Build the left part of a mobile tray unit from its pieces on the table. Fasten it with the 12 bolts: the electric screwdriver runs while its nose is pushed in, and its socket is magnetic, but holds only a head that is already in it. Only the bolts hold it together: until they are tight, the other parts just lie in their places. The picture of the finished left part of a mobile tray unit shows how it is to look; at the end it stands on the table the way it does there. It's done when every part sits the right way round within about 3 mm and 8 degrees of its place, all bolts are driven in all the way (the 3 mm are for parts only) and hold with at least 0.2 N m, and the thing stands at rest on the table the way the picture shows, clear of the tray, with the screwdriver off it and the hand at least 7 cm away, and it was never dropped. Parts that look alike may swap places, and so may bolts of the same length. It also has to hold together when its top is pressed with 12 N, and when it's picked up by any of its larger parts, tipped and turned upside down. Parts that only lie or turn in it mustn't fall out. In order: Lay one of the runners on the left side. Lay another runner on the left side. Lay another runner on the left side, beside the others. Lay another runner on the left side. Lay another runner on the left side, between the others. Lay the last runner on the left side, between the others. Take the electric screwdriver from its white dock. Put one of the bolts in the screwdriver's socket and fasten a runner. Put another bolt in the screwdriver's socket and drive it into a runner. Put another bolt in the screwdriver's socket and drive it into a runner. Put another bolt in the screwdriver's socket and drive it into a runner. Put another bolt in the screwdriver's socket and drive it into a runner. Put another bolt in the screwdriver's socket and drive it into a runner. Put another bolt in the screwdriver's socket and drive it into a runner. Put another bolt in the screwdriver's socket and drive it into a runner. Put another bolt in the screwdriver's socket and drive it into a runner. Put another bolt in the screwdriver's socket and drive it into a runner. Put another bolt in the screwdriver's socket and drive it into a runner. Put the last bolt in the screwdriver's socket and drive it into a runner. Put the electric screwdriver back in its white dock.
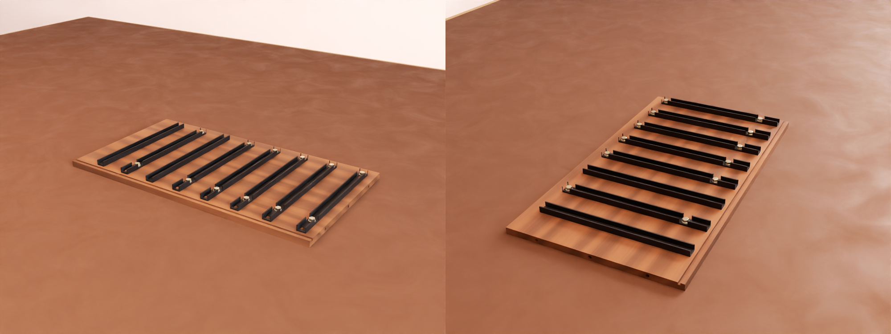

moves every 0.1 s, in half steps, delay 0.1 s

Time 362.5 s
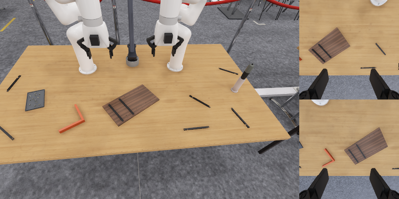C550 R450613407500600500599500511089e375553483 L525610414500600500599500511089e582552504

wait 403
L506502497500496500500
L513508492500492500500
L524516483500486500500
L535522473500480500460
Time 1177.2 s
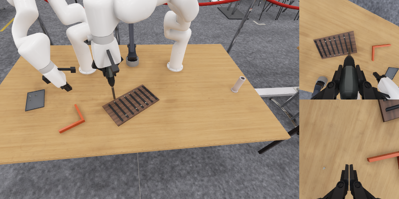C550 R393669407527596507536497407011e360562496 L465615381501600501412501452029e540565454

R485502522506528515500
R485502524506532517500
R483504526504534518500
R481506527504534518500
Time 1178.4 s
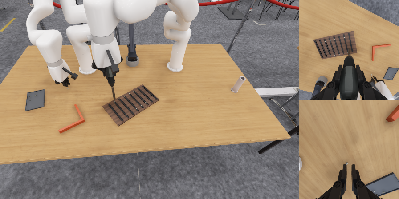C550 R383675421497600504466502406011e377559510 L465615381501600501412501452029e540565454

R493532509499512506500
R495532505499506504500
R499528504
R500518502
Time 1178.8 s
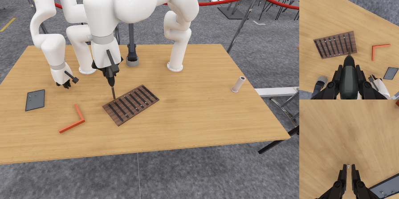C550 R382681423494600504460501408011e381555503 L465615381501600501412501453029e540565454

R500510498
R500504498
hold
R500500500
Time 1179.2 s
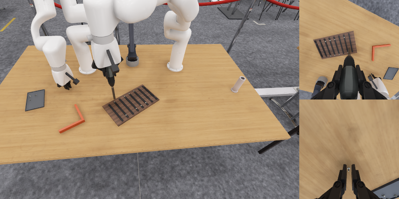C550 R382683423494600503460500408011e381554500 L465615381501600501412501452029e540565454

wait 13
R500502500500502500500
R502506500
R502510502
R500510502
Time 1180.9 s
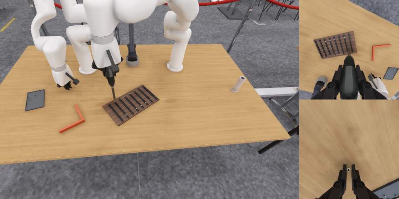C550 R382683423494600503459500409011e382553498 L465615381501600501412501452029e540565454

R498508502
R498506500
R498506500
hold
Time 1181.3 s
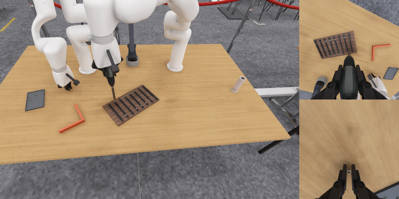C550 R382685423494600503459501409011e383553496 L465615381501600501412501452029e540565454

R500500500
R500498500498500500489
hold
R500500500
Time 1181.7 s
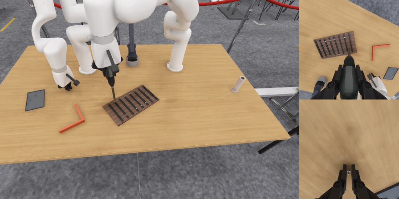C550 R382685423493600503459500409011e383553496 L465615381501600501412501452029e540565454

hold
hold
hold
hold
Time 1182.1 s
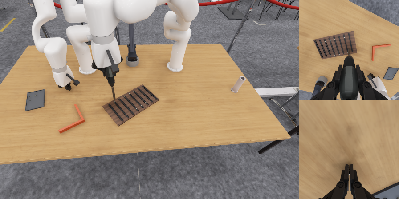C550 R382685423493600503459500409002e383553496 L465615381501600501412501452029e540565454

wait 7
R500500500500500498500
R500494500497500492500
R500490500494500487500
R495488493491500477500
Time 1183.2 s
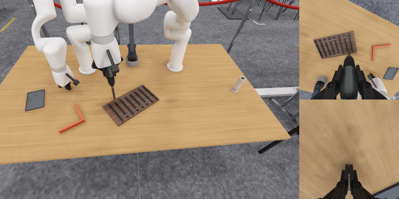C550 R382684423497600501459500409002e381554500 L465615381500600501412501453029e540565454

R492486485488500471500
R487486473486500466500
R488492471486500466500
R485494462484502466500e440526504
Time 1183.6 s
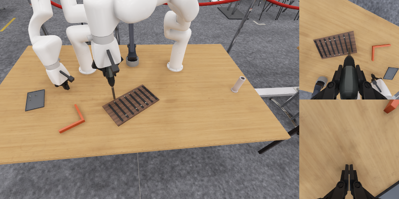C550 R380682419519598492460501408002e374559506 L465615381500600501412501452029e540565454

R485496460484500466500
R483498462484500468500
R486502468486500468500
R486504472486502466500
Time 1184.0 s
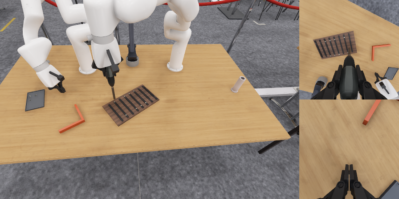C550 R377681412542589482460500408002e359567506 L465615381500600501412501453029e540565454

R485506474486502466500
R488508481486500468500
R490506487486500470500
R493506495489500475500
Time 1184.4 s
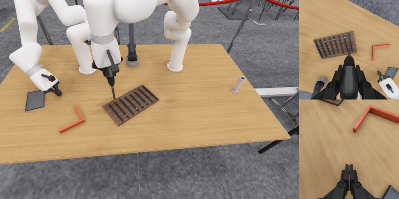C550 R374683407562574473460500409002e347581510 L465615381500600501412501452029e540565454

R494504499492500481514
R498502500495500491505
R498500500499500496500
hold
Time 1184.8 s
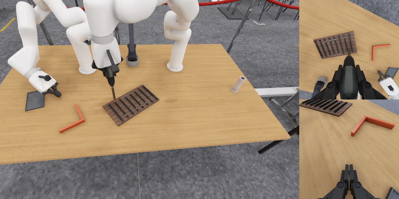C550 R374684406570564469459500409007e344587513 L465615381501600501412501452029e540565454

hold
R498496500
R498494500
R498488500
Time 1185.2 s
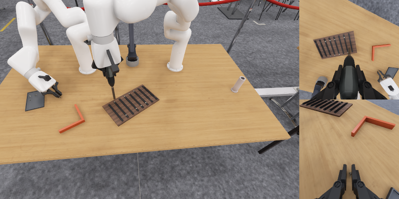C550 R373683406570564469460500409011e344586513 L465615381501600501412501452029e540565454

R500486500
R500486500
R502490502
hold
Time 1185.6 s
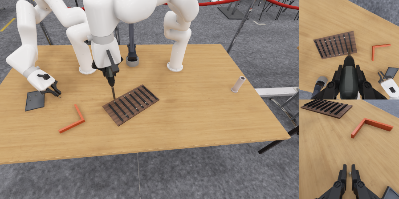C550 R373680406570564469460500409011e346586514 L465615381501600501412501452029e540565454

R500498500
hold
hold
R502500500
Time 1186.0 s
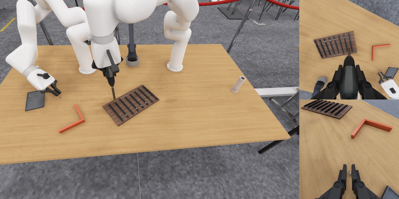C550 R373680406570564469460500409011e346586514 L465615381501600501412501452029e540565454

hold
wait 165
R500500500501500504500
R498502500503500510500
R498502500506500515500
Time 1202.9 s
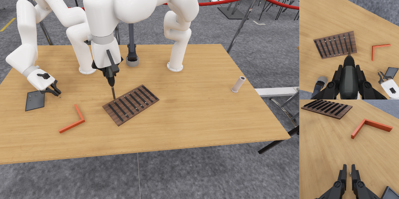C550 R374680406569566470460500408011e347584513 L465615381501600501412501452029e540565454

R498502498507500521500
R500502500510498529500
R496504501512498535500
R496504501513498537500
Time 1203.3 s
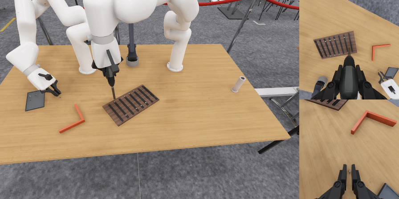C550 R373681406556579475461499408011e352573507 L465615381501600501412501452029e540565454

R496502501513498537500
R496502501515498536500
R496504501515498536500
R496504501515498536500
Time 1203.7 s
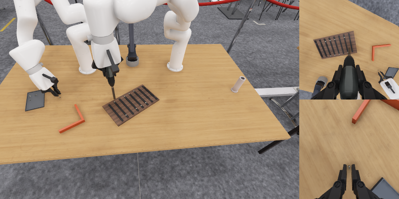C550 R372681406534593484462498407011e363560497 L465615381501600501412501452029e540565454

R498502500515498536500
R496500501515498536500
R496500501515498536500
R496502502515498536500
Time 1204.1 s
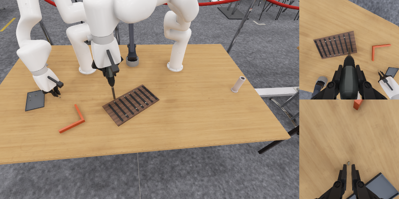C550 R371681406508600495464498407011e377552486 L465615381501600501412501452029e540565454

R494502501514498534500
R496502501514496532500
R496504501511498527500
R498506500508498519500
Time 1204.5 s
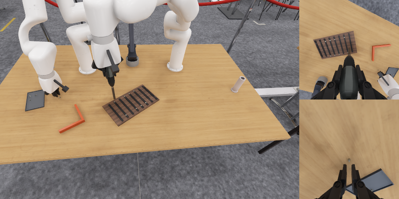C550 R370682407484599505466499406011e386550477 L465615381501600501412501452029e540565454

R498506500505498511500
R498504500503500506500
R500504500
hold
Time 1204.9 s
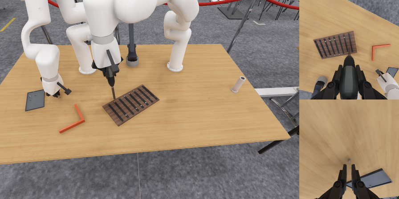C550 R370683407476597509467500406011e388549473 L465615381501600501412501452029e540565454

hold
hold
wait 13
R498504500
R498508500500498502500
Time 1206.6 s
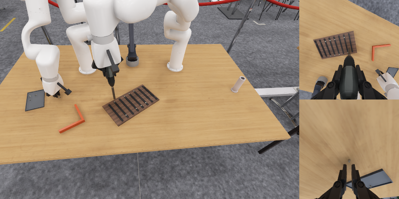C550 R370684407476597509467500406011e389549473 L465615381501600501412501452029e540565454

R500510500
R502508500500498500500
R500506500
hold
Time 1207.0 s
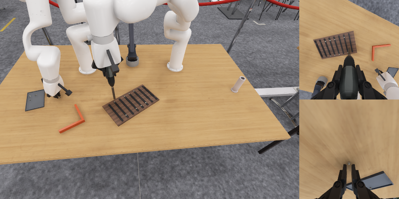C550 R370685407475597509468500405011e391549470 L465615381501600501412501453029e540565454

R500504500
R500504502
R500504502
hold
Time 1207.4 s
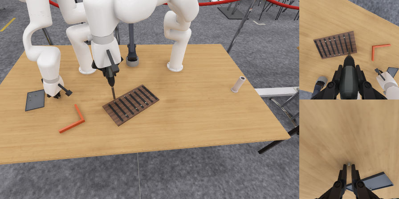C550 R370686407476597508468500405011e391549470 L465615381501600501412501452029e540565454

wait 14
R500504502500500500495
R500504502500500500495
R500504502500500500495
R500504502500500500491
hold
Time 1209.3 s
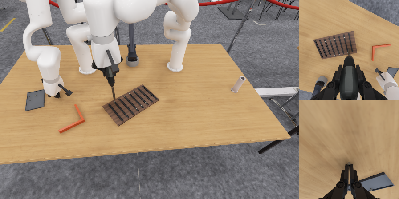C550 R370686407476597508468500405002e391549470 L465615381501600501412501452029e540565454

hold
hold
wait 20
R498502500
R498496500
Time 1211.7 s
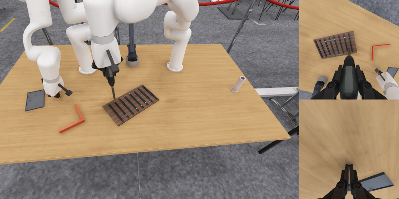C550 R370686407476597508468500405002e391549470 L465615381501600501412501452029e540565454

R500488500
R504476498
R509468495501500496500
R521462493501498490500
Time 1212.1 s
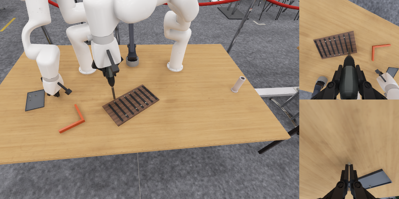C550 R371682407477597508468500405002e387549476 L465615381501600501412501452029e540565454

R537462489502496484500
R552466483501494476500
R566470478500492470500
R572476477500492468500
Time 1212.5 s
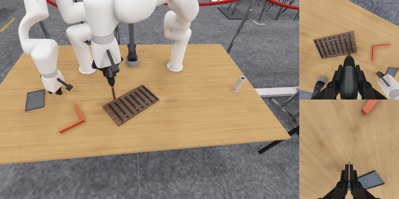C550 R381674403492599507473505404002e380551484 L465615381501600501412501452029e540565454

R577480474499492464500e469508494
R579482474499492462500
R581482470497492462500
R583482469497492462500
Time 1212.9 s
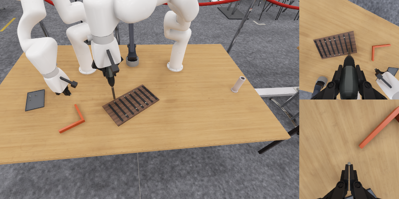C550 R398670398517598507481510402002e374553481 L465615381501600501412501452029e540565454

R581484472495492462500
R579486474495492464500e462516473
R581490474493492465500
R579494472493494465500
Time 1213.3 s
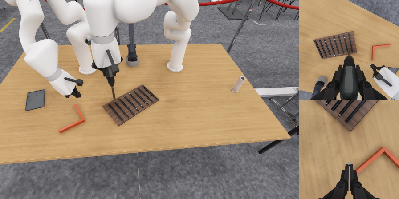C550 R415667392542591506490511401002e367555475 L465615381500600501412501452029e540565454

R577498474491494463500
R579502472491494463500
R581506474491494465500
R581506474490496465500
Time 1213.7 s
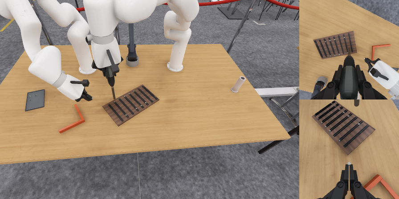C550 R432667386564577505498508400002e356563463 L465615381501600501412501452029e540565454

R580508478490496467500
R574506480491498473500
R571500485493498479500
R567496489494500483500
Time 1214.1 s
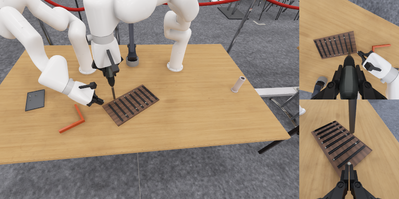C550 R448668382578562503502502400002e347576450 L465615381501600501412501452029e540565454

R562492492497500490500
R548490496498500496500
R532488496
R516492498
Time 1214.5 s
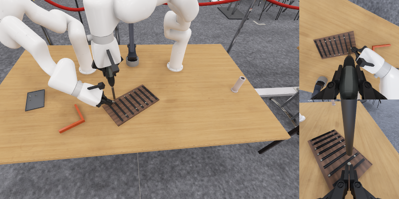C550 R458666381581559502502500400002e348580444 L465615381501600501412501453029e540565454

R510494499
hold
hold
hold
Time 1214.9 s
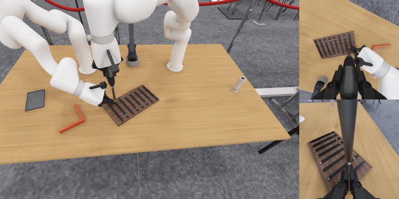C550 R460666381581559502502500400002e349579443 L465615381501600501412501452029e540565454

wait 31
L500500500
L498506500
L498510500
L500512500
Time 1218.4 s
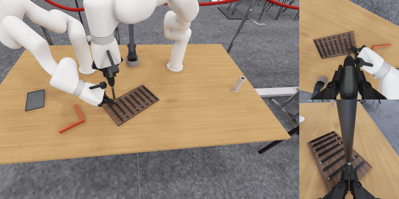C550 R460666381581559502502500400002e349579443 L464616381501600501412501453029e540565454

L500512498
L500510500
L500508500
L502504500
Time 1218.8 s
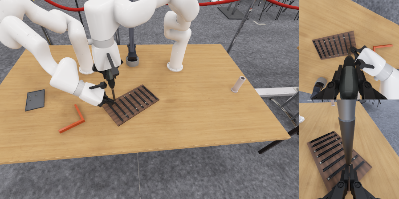C550 R460666381581559502502500400002e349579443 L464619381501600501412501453029e540565454

L502502500498498500500
L500502500500492500500
L500502500500486500500
L502502500500484500500
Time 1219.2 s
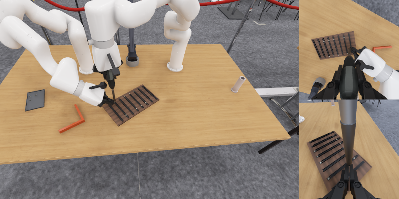C550 R460666381581559502502500400002e349579443 L464619381500600501415501448029e540564454

L502500500500484500500
L500502500500484500500
L500502500500486498500
hold
